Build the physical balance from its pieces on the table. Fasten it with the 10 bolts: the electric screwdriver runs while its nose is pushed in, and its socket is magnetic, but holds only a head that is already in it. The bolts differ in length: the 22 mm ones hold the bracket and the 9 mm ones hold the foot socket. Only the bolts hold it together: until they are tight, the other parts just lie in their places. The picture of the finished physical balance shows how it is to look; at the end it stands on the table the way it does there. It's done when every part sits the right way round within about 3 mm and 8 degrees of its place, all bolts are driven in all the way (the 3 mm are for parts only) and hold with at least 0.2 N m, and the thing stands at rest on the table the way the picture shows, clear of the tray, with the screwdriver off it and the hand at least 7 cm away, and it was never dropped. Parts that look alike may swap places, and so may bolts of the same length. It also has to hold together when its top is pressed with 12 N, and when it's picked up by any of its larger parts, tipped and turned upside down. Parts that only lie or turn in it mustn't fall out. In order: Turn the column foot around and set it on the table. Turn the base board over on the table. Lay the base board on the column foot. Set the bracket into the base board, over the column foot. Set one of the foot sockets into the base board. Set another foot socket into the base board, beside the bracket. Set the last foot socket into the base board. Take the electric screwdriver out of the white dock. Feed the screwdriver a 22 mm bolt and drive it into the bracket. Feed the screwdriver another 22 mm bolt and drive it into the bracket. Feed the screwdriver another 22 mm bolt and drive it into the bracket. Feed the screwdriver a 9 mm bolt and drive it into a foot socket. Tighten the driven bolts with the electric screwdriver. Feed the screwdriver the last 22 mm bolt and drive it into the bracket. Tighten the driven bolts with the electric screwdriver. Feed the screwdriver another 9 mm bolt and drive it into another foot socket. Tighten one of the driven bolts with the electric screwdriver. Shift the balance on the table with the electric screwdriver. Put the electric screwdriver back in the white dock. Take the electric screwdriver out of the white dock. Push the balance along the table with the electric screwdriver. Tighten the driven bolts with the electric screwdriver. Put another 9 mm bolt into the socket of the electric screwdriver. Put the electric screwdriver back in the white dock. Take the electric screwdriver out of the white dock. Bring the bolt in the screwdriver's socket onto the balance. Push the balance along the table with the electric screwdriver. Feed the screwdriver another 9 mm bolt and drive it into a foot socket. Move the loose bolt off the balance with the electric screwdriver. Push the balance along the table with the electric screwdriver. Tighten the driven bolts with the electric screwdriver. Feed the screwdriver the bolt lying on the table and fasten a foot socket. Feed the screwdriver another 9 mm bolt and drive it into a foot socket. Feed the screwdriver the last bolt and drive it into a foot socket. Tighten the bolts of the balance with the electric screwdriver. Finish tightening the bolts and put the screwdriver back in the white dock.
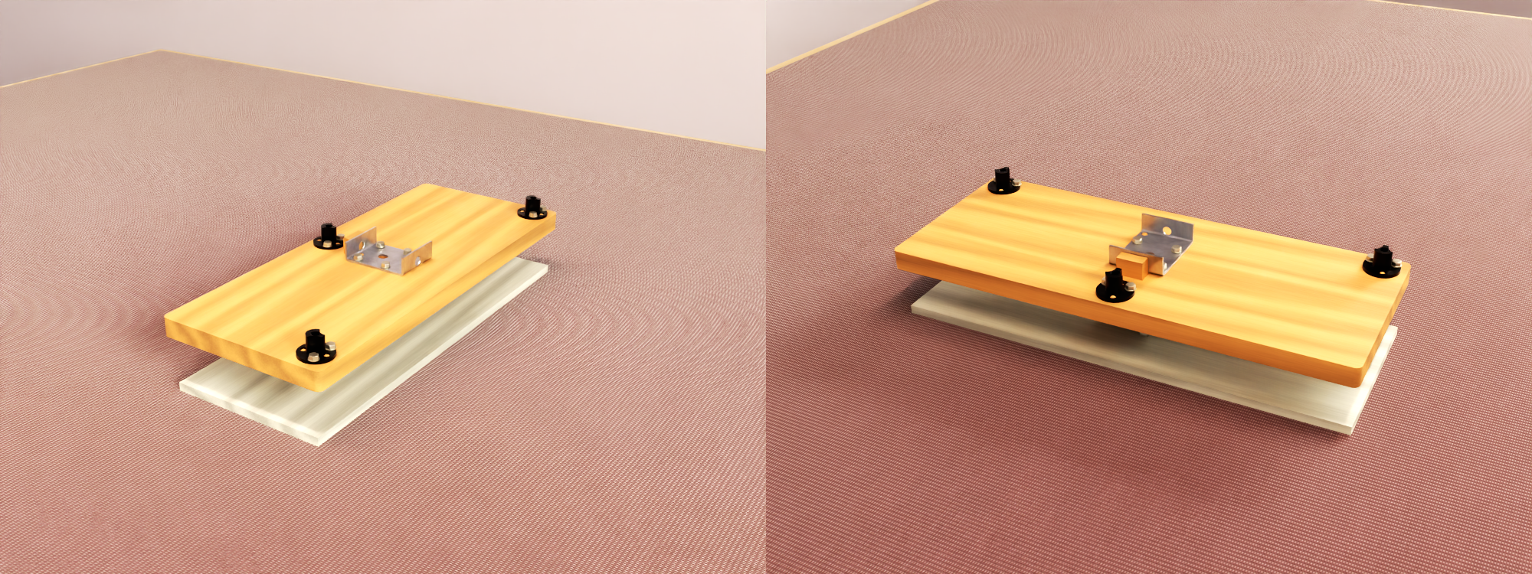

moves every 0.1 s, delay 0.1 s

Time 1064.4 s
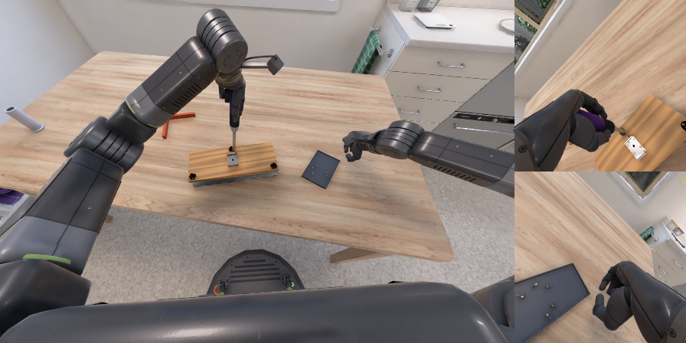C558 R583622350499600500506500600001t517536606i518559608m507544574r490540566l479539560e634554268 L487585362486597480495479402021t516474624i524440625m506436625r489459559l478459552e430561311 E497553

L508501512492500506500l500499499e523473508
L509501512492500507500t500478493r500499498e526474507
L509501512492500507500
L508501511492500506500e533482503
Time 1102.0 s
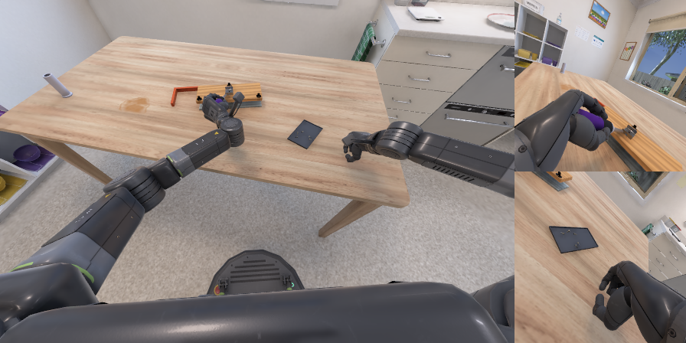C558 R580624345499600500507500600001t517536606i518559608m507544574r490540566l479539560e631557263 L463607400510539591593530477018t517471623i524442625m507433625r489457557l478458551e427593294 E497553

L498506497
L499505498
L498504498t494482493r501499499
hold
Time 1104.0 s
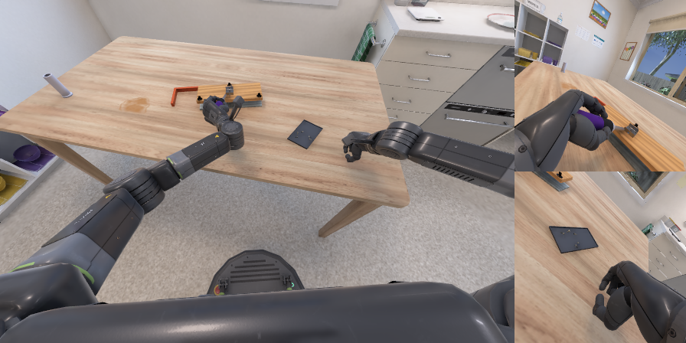C558 R580624345499600500507500600001t517536606i518559608m507544574r490540566l479539560e631557263 L462609399510539592593529477018t518470623i525441625m507433625r489457557l478458551e427594294 E497553

hold
hold
hold
hold
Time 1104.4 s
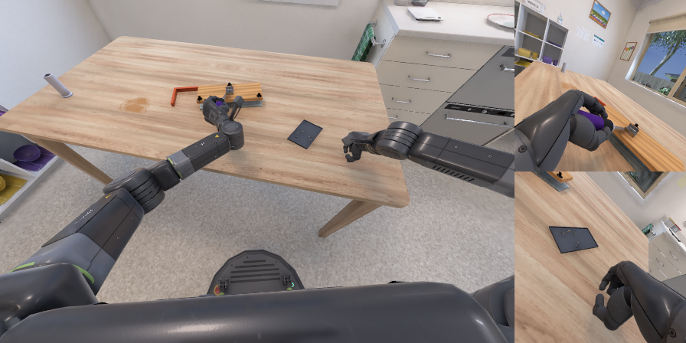C558 R580624345499600500507500600001t517536606i518559608m507544574r490540566l479539560e631557263 L462609399510539592593529477018t518470623i525441625m507433625r489457557l478458551e427594294 E497553

Lt490483494
hold
hold
hold
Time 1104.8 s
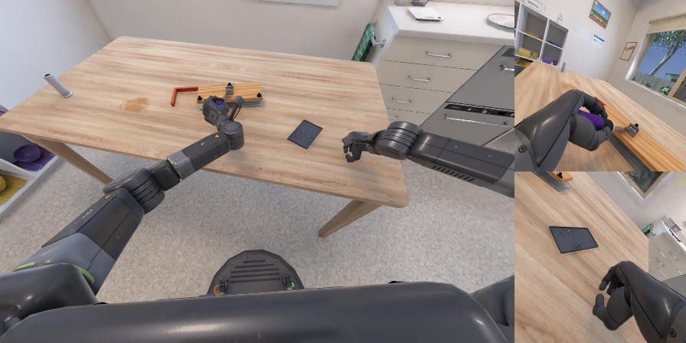C558 R580624345499600500507500600001t517536606i518559608m507544574r490540566l479539560e631557263 L462609399510539592593529477018t518470623i525441625m507433625r489457557l478458551e427594294 E497553

hold
hold
hold
Lm499518493
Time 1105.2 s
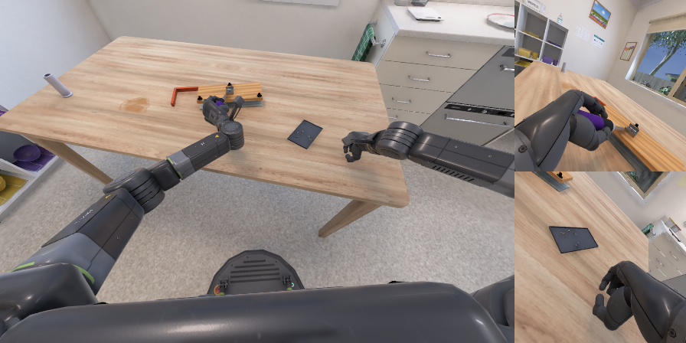C558 R580624345499600500507500600001t517536606i518559608m507544574r490540566l479539560e631557263 L462609399510539592593529477018t518470623i525441625m507433625r489457557l478458551e427594294 E497553

Lt490482493
hold
hold
hold
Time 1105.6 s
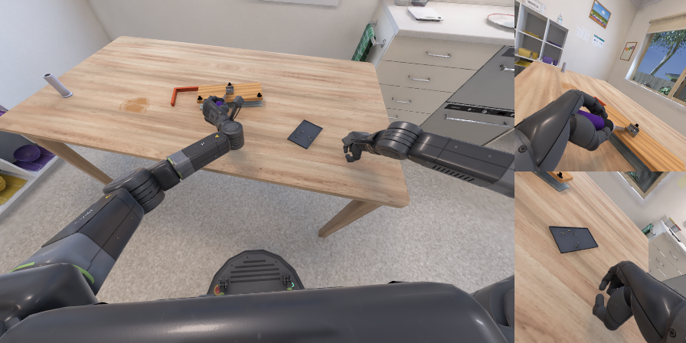C558 R580624345499600500507500600001t517536606i518559608m507544574r490540566l479539560e631557263 L462609399510539592593529477018t518470623i525441625m507433625r489456557l478458551e427594294 E497553

hold
hold
hold
hold
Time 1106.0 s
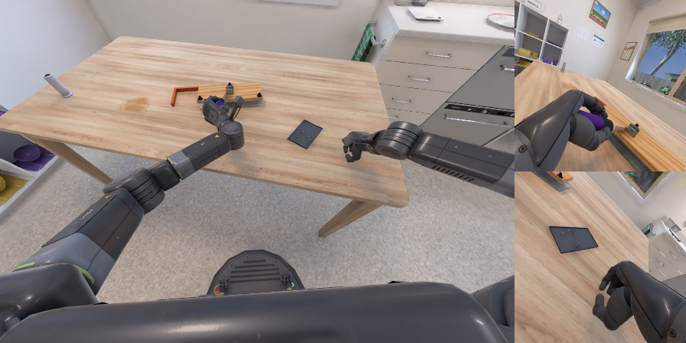C558 R580624345499600500507500600001t517536606i518559608m507544574r490540566l479539560e631557263 L462609399510539592593529477018t517470623i525441625m507433625r489456557l478458551e427594294 E497553

hold
hold
hold
hold
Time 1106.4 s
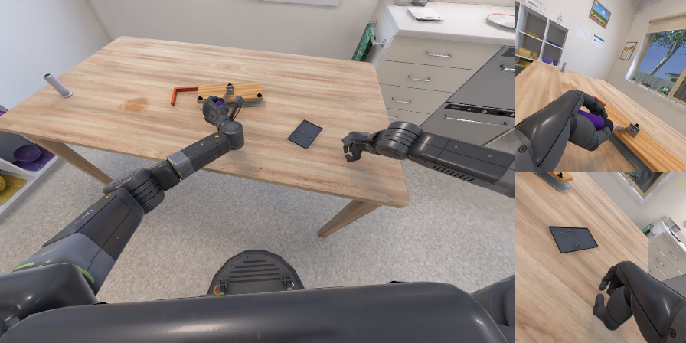C558 R580624345499600500507500600001t517536606i518559608m507544574r490540566l479539560e631557263 L462609399510539592593529477018t517470623i525441625m507433625r489456557l478458551e427594294 E497553

hold
hold
hold
hold
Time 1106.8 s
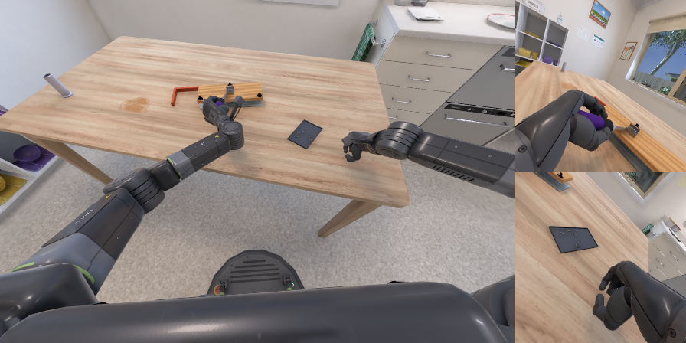C558 R580624345499600500507500600001t517536606i518559608m507544574r490540566l479539560e631557263 L462609399510539592593529477019t517470623i525441625m507433625r489456557l478458551e427594294 E497553

Lt490483493
hold
hold
hold
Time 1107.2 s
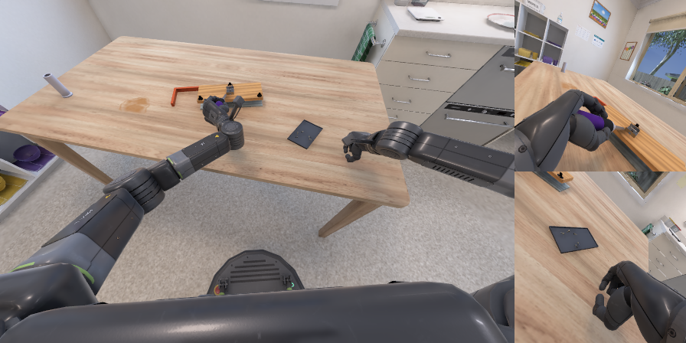C558 R580624345499600500507500600001t517536606i518559608m507544574r490540566l479539560e631557263 L462609399510539591593529477019t517471623i525441625m507433625r489456557l478458551e427594294 E497553

Lt490482494
hold
hold
hold
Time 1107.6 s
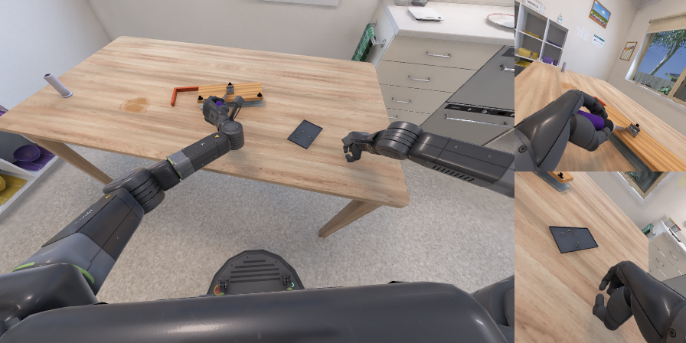C558 R580624345499600500507500600001t517536606i518559608m507544574r490540566l479539560e631557263 L462609399510539591593529477019t517471623i525441625m507433625r489456557l478458551e427594294 E497553

hold
Lt490482493
hold
L498500500
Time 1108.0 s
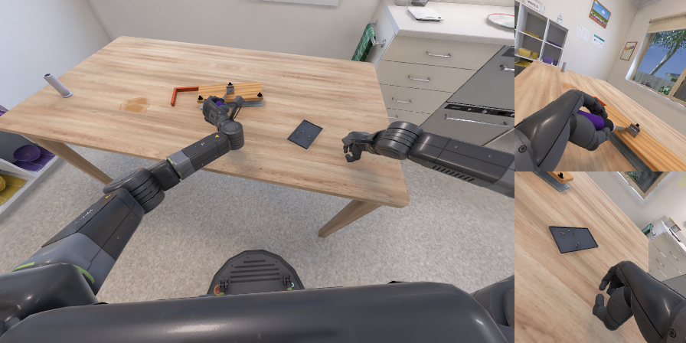C558 R580624345499600500507500600001t517536606i518559608m507544574r490540566l479539560e631557263 L462609399510539591593529477019t517471623i525441625m507433625r489456557l478458551e427594294 E497553

L498498501
L498496502
L499493502
L499491502497501502500
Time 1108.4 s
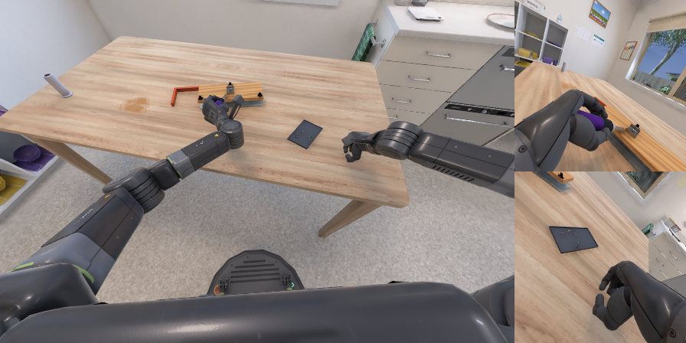C558 R580624345499600500507500600001t517536606i518559608m507544574r490540566l479539560e631557263 L462609399510540591593529477019t516471623i525441625m507433625r489456556l478458551e427593294 E497553

L500488502496502504500i499504499
L499484500494505507500
L499480498493507511500i499502499
L499477496492509515500t495480493i499501500e480483504
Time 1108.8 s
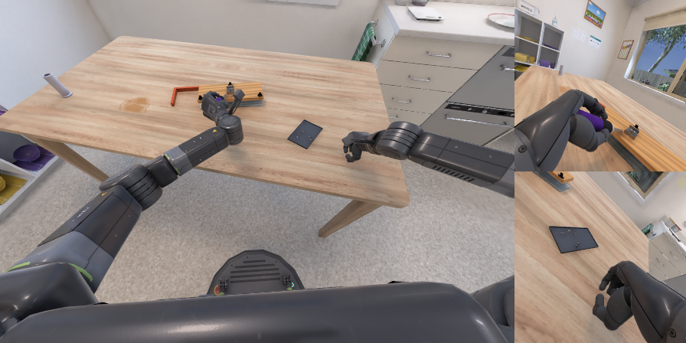C558 R580624345499600500507500600001t517536606i518559608m507544574r490540566l479539560e631556263 L462604400511545588589534471019t513473623i524443624m507434625r489456556l478458551e423590295 E497553

L500474494491511517500
L500472493489513518500t497479493
L499473492488515517500
L498472492486516517500t498479493e474469503
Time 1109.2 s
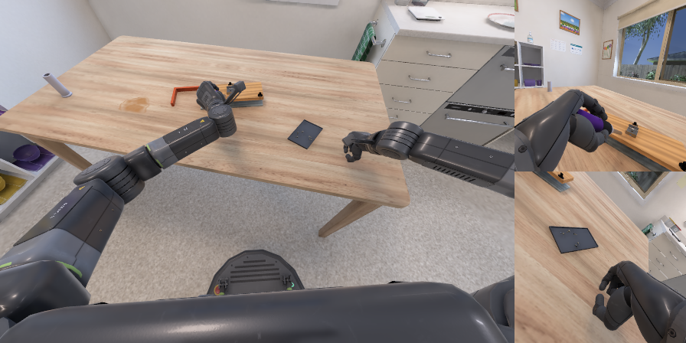C558 R577625344499600500506500600001t517536606i518559608m507544574r490540566l479539560e629557263 L459596396511560579574548453019t512473623i523443624m507435625r489456556l478458551e411583294 E497553

L498472491484517516500
L499470491483518516500
L500472491482519516500t499479493
L502473490482518515500
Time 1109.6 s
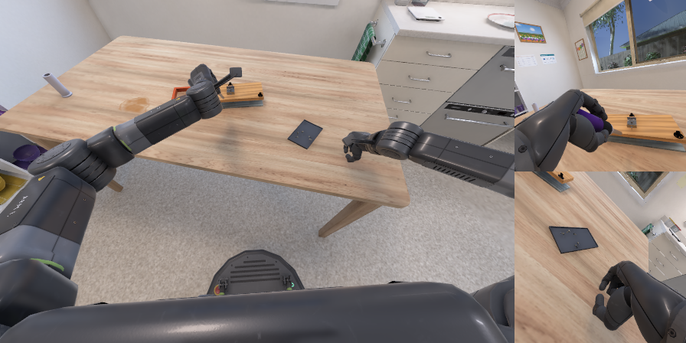C558 R580624344499600500507500600001t517536606i518559608m507544574r490540566l479539560e631556262 L462587394513576563551549430019t512473623i523443624m507435625r489456556l478458551e407572297 E497553

L504476488482517513500
L503480483483514511500t499479493
L502484478483512508500t500479493e496474502
L501488472483509505500
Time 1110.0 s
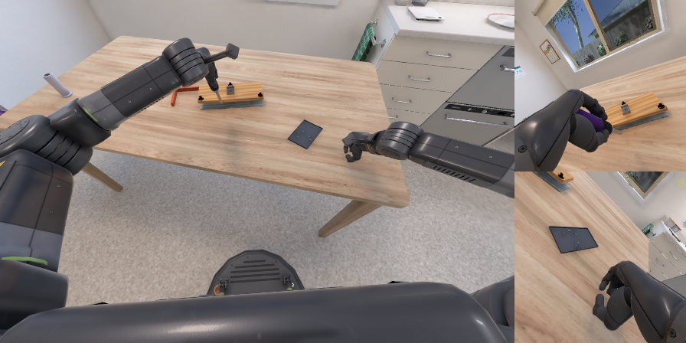C558 R581624344499600500507500600001t517536606i518559608m507544574r490540566l479539560e631556262 L464579389509591539524536410019t512473623i524443624m507435625r489456556l478458551e404559298 E497553

L500490468483506503500
L501491465484505502500
L502492465484505502500t500479493
L502494469485505502500
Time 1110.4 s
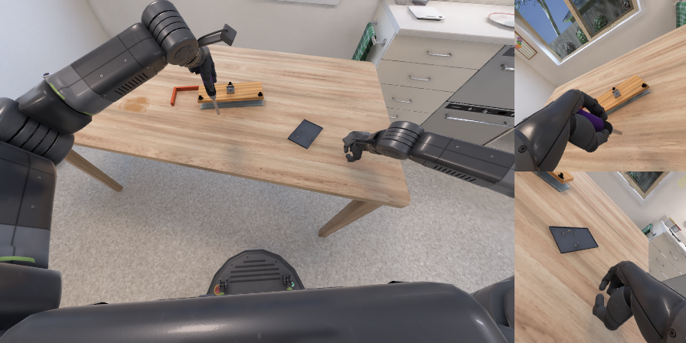C558 R577624344499600500506500600001t517536606i518559608m507544574r490540566l479539560e629557263 L461575373507599514513513402019t513473623i524443624m507434625r490456556l478458551e399552295 E497553

L502495474487504501500t501479493e500490500
L501497482491503501500m498517492
L500498489494501501500
hold
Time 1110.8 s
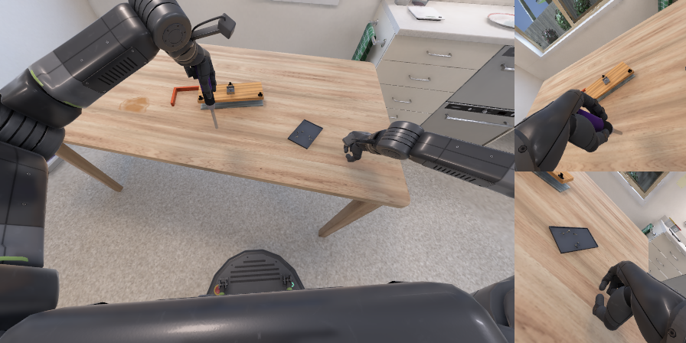C558 R581624344499600500507500600001t517536606i518559608m507544574r490540566l479539560e631556262 L465574365506600499507498400019t513473623i524443624m506434625r490456556l478458551e401549298 E497553

L499498498499500500500m500516492
Lt503480494i498507497m501514494
hold
Lt502479494i499505498m500515494
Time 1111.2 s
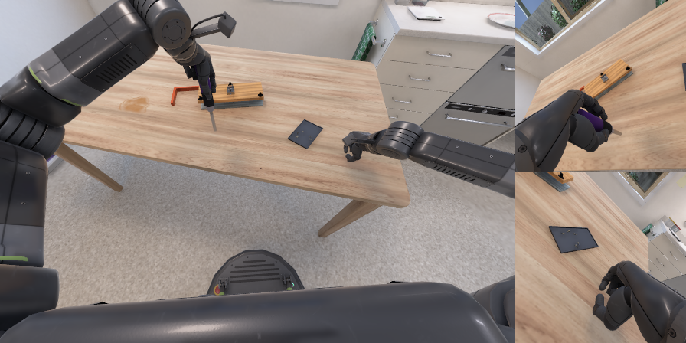C558 R580624344499600500507500600001t517536606i518559608m507544574r490540566l479539560e631556262 L465574364505600496507496400018t514472623i523444624m505434625r490456556l478458551e401548298 E497553

Lm500515493
B504501499
B514504498
B527507496
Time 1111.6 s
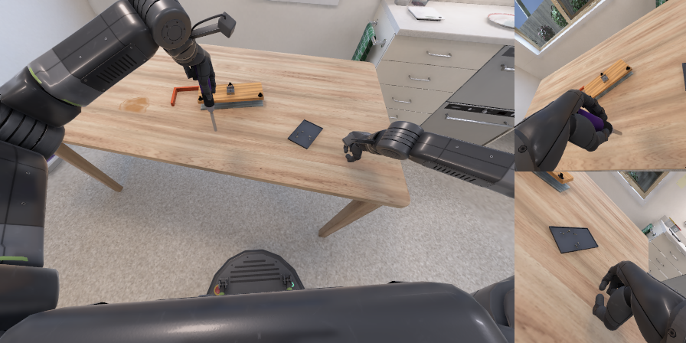C558 R580624345499600500507500600001t517536606i518559608m507544574r490540566l479539560e631556263 L465574364505600496507496400018t514472623i523444624m506434625r490456556l478458551e401548298 E497553

B539511495
B548513493
B553515492
B556515492
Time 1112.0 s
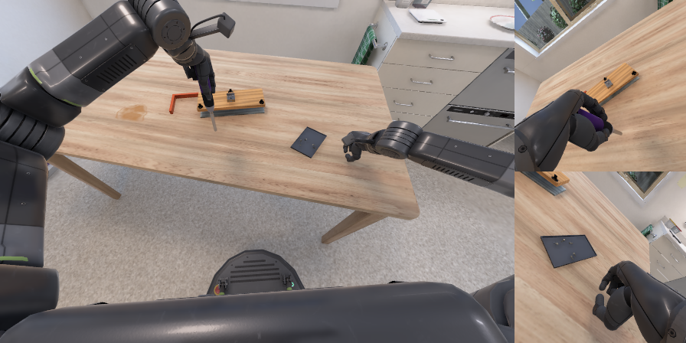C558 R580627348499600500506500600001t517536606i518559608m507544574r490540566l479539560e631560267 L465577367505600496508496400018t514472623i523444624m506434625r490456556l478458551e401552301 E497553

Lm499516493 B555515492
B552514493
L500497497t502479493 B545512493
B536509495
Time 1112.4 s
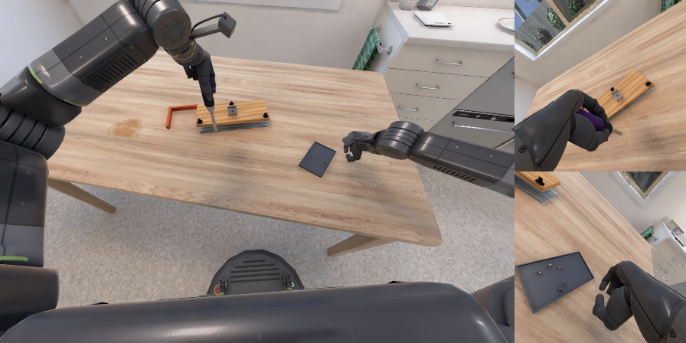C559 R580631349499600500508500600001t517536606i518559608m507544574r490540566l479539560e629563268 L465581370505600496506496400017t514472623i523444624m506434625r490456556l478458551e400555307 E497553

B524507497
B511503499
hold
hold
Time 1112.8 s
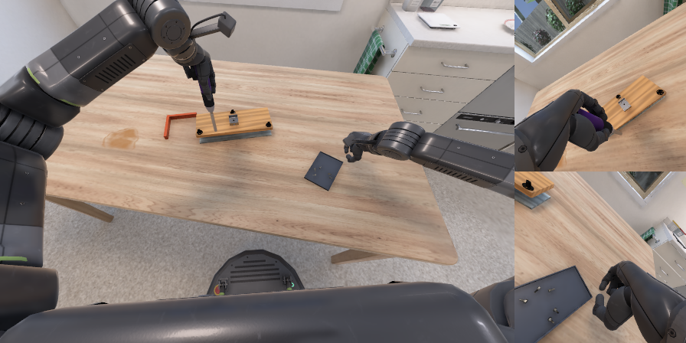C558 R584622349499600500506500600001t517536606i518559608m507544574r490540566l479539560e635554266 L468572368505600496507495400017t515472623i523444624m506434625r490456556l478458551e405546301 E497553

hold
hold
hold
hold
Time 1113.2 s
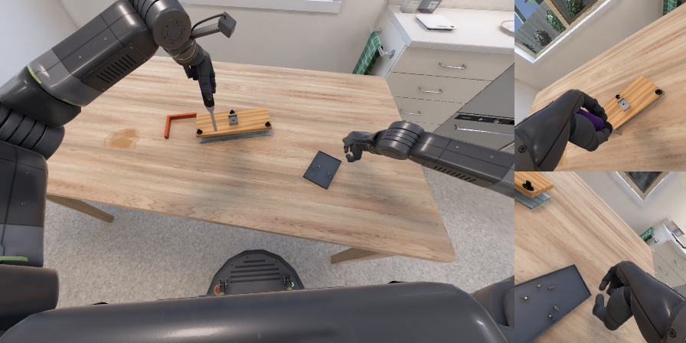C558 R584623348499600500506500600001t517536606i518559608m507544574r490540566l479539560e635556267 L468573366505600496508496400017t515472623i523444624m506434625r490456556l478458551e405547299 E497553

hold
hold
hold
hold
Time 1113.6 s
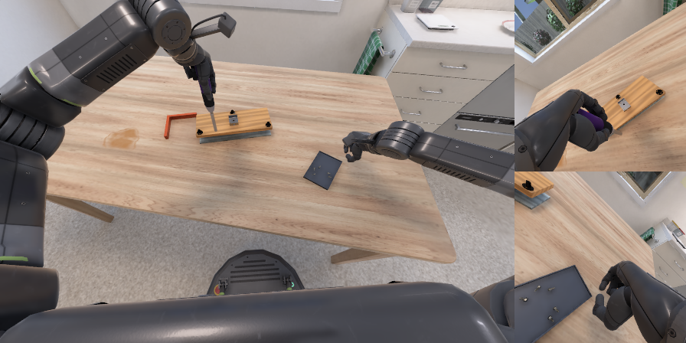C558 R584622350499600500506500600001t517536606i518559608m507544574r490540566l479539560e635554268 L468572369505600496507496400017t515472623i523444624m506434625r490456556l478458551e405546302 E497553

Lt502479493
hold
hold
hold
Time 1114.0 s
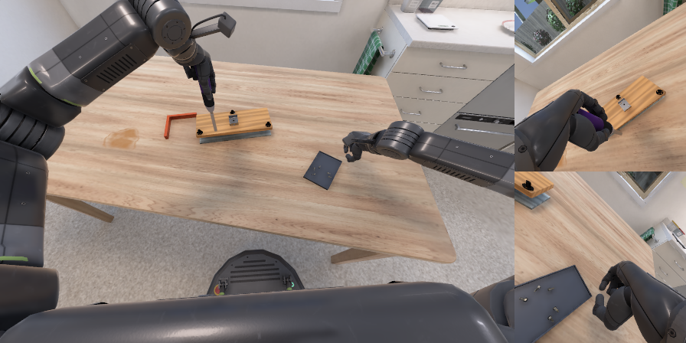C558 R584622350499600500506500600001t517536606i518559608m507544574r490540566l479539560e635554268 L468572369505600496508496400017t515472623i523444624m506434625r490456556l478458551e405546302 E497553

hold
hold
hold
hold
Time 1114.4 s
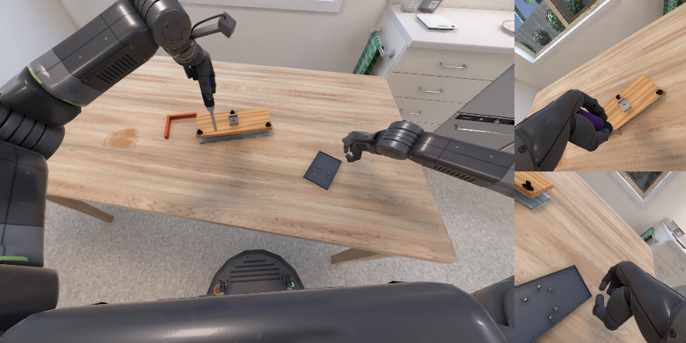C558 R584622350499600500506500600001t517536606i518559608m507544574r490540566l479539560e635554268 L468572369505600496507496400017t515472623i523444624m506434625r490456556l478458551e405546302 E497553

hold
Lt503479493
hold
hold
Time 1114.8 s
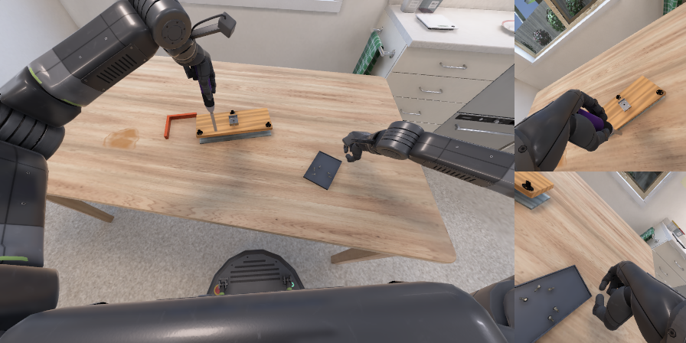C558 R584622350499600500506500600001t517536606i518559608m507544574r490540566l479539560e635554268 L468572369505600496507496400017t515472623i523444624m506434625r490456556l478458551e405546302 E497553

hold
hold
hold
hold
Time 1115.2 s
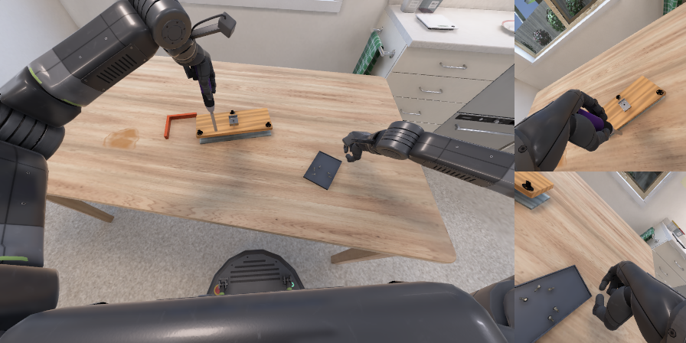C558 R584622350499600500506500600001t517536606i518559608m507544574r490540566l479539560e635554268 L468572369505600496507496400017t515472623i523444624m506434625r490456556l478458551e405546302 E497553

hold
hold
Lt502480493
hold
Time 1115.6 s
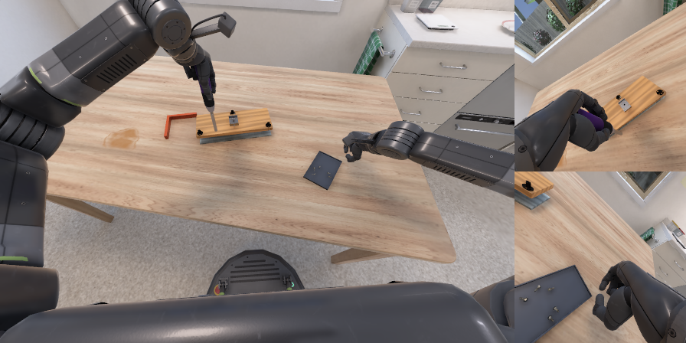C558 R584622350499600500506500600001t517536606i518559608m507544574r490540566l479539560e635554268 L468572369505600496507496400017t515472623i523444624m506434625r490456556l478458551e405546302 E497553

hold
hold
hold
hold
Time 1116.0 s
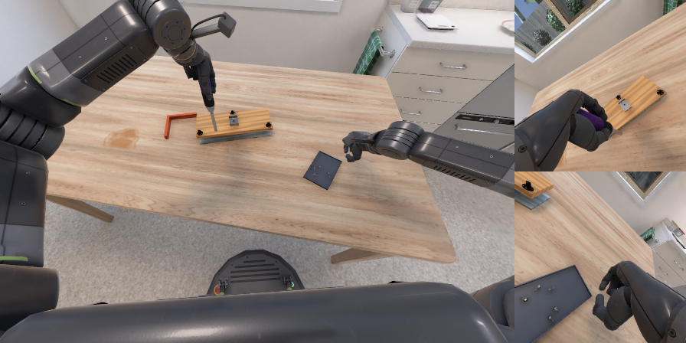C558 R584622350499600500506500600001t517536606i518559608m507544574r490540566l479539560e635554268 L468572369505600496507496400017t515472623i523444624m506434625r490456556l478458551e405546302 E497553

hold
hold
hold
hold
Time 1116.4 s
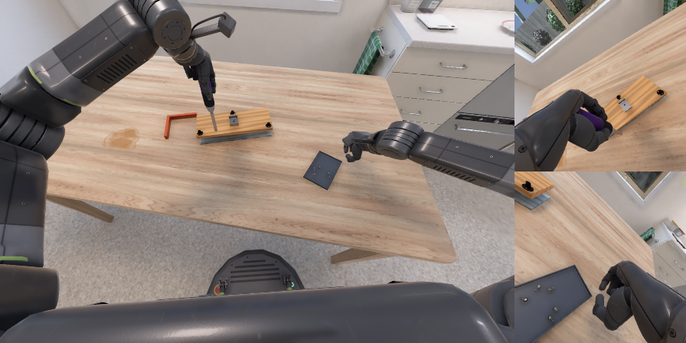C558 R584622350499600500506500600001t517536606i518559608m507544574r490540566l479539560e635554268 L468572369505600496507496400017t515472623i523444624m506434625r490456556l478458551e405546302 E497553

hold
hold
hold
hold
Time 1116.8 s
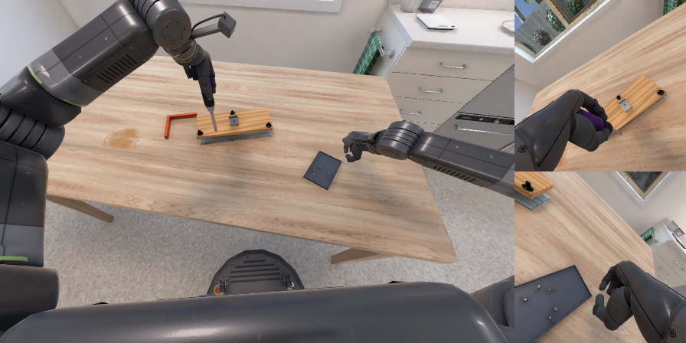C558 R584622350499600500506500600001t517536606i518559608m507544574r490540566l479539560e635554268 L468572369505600496507496400017t515472623i523444624m506434625r490456556l478458551e405546302 E497553

Lt501480493
hold
hold
hold
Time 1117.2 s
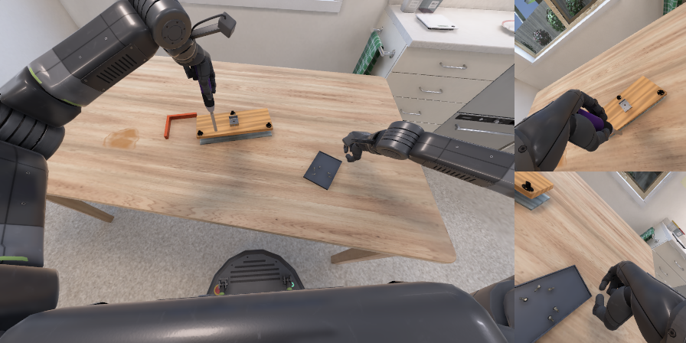C558 R584622350499600500506500600001t517536606i518559608m507544574r490540566l479539560e635554268 L468572369505600496507496400017t515472623i523444624m506434625r490456556l478458551e405546302 E497553

hold
hold
hold
hold
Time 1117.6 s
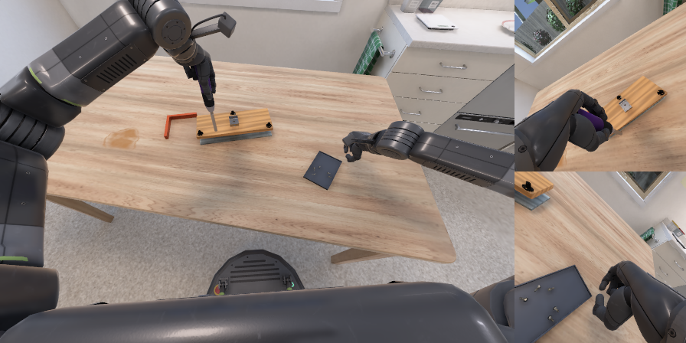C558 R584622350499600500506500600001t517536606i518559608m507544574r490540566l479539560e635554268 L468572369505600496507496400017t515472623i523444624m506434625r490456556l478458551e405546302 E497553

hold
L500499501500502500500
L502500504500505500500
L506501509500510500500
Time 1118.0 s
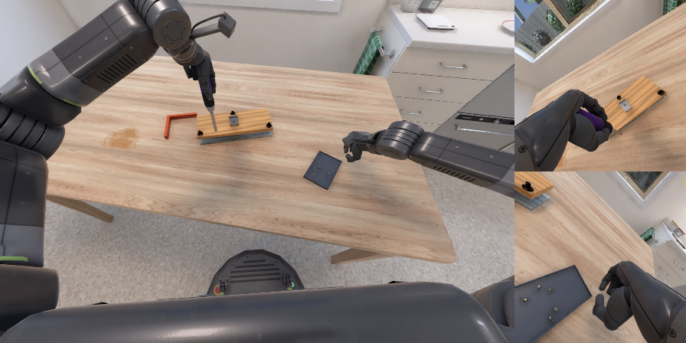C558 R584622350499600500506500600001t517536606i518559608m507544574r490540566l479539560e635554268 L468572369505600496507496400017t515472623i523444624m506434625r490456556l478458551e405546302 E497553

L509503515500516500500
L512504521501521499500
L515505525501525499500i499505498
L515506525501525500500
